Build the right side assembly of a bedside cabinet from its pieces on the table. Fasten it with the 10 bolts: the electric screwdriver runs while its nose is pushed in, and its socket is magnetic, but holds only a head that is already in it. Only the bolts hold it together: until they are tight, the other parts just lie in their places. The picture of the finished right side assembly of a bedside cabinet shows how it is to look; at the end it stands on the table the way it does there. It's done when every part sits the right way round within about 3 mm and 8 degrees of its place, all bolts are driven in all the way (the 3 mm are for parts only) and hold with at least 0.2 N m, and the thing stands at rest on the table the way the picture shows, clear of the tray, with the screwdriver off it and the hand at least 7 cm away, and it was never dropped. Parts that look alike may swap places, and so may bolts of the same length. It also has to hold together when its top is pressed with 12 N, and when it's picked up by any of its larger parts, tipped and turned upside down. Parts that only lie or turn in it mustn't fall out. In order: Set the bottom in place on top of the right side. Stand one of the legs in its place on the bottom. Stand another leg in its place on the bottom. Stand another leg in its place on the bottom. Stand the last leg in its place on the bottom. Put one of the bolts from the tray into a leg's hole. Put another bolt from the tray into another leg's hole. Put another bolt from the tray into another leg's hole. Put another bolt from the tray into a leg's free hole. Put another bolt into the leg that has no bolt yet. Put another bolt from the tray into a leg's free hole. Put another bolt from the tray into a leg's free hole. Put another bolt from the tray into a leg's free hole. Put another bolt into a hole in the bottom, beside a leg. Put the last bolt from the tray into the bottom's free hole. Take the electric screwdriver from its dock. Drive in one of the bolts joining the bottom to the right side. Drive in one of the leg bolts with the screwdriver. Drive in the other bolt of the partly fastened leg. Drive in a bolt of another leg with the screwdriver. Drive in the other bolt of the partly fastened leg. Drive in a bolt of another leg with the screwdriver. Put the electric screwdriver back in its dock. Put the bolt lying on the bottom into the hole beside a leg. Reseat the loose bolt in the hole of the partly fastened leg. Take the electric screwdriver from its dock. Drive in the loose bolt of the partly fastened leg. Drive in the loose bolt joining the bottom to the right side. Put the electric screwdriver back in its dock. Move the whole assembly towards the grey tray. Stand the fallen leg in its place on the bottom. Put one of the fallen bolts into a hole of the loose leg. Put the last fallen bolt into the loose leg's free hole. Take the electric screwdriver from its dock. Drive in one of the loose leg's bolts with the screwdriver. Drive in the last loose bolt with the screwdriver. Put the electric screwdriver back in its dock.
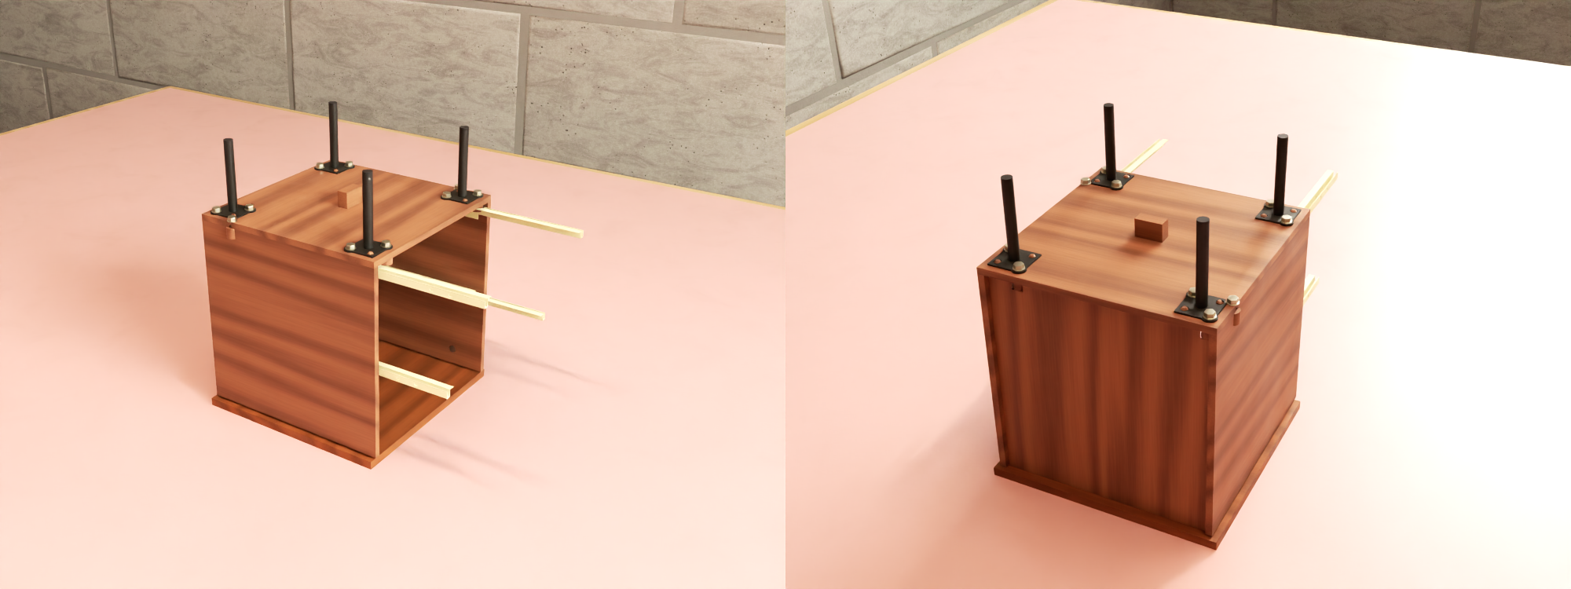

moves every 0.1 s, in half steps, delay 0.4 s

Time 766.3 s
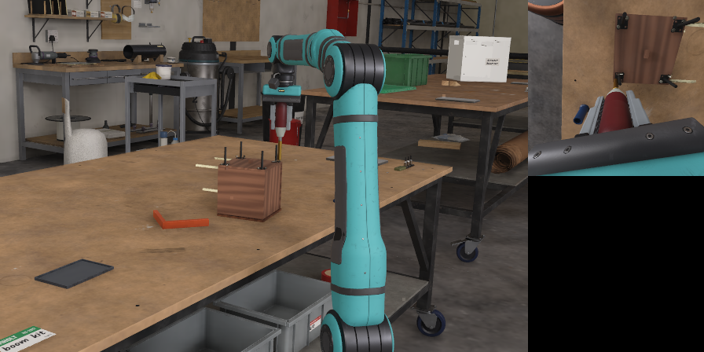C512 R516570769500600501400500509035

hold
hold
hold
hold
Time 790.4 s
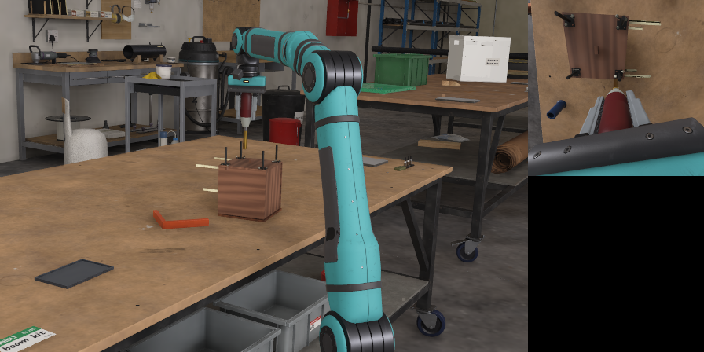C512 R489565780500600502400500508035

R468496488
R475494478500502500500
R484492471
R497488472
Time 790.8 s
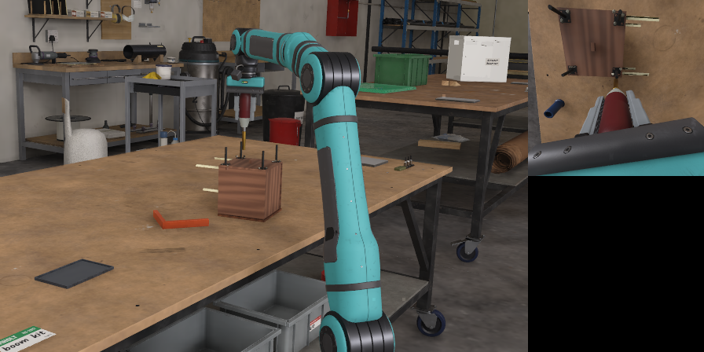C512 R487566783500600502400500508035

R506486476498500501500
R510486485
hold
hold
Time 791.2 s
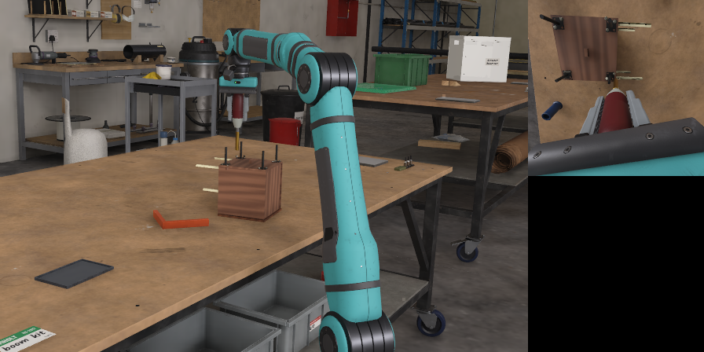C512 R482566780501600501400501509035

R501496498
hold
hold
hold
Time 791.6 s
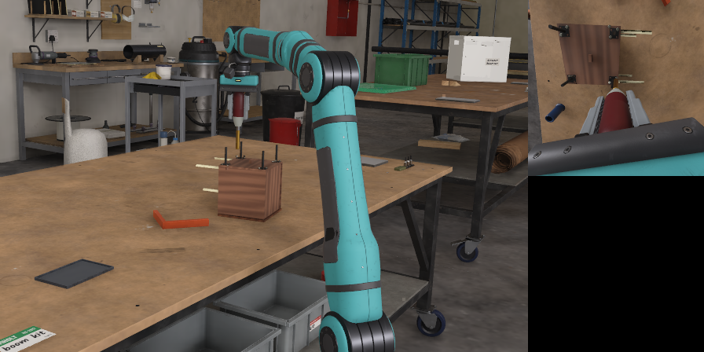C512 R483565777500600501400500509035

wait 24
R499502498
R498510499502500499500
R489518499500498494500
R484520500500498484500
R479516499499500473500
R475510501497500468500
R472504497499500465500
